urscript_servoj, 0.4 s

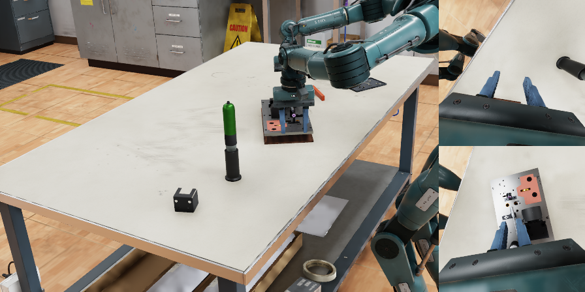R joints 73 8 -84 51 -77 78 -83, 523 20 120, -25 41 -88, 86 52 -1, 19. L joints 62 74 -78 118 -104 81 -16, 368 328 132, 0 0 -100, 87 49 -1, 50. Torso joints 425. Base. Camera -280 1661 776, 51 -75 -42, -84 -53 -7
servoj([1.2656, 0.1413, -1.4601, 0.8920, -1.3468, 1.3565, -1.4470]) # right
rq_move(210) # right
servoj([1.0879, 1.2902, -1.3667, 2.0587, -1.8112, 1.4051, -0.2810]) # left
rq_move(138) # left
set_torso([0.425])
set_base([0.000, 0.000, 0.0000])

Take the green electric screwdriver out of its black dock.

servoj([1.2802, 0.1498, -1.4533, 0.8979, -1.3384, 1.3752, -1.4443]) # right
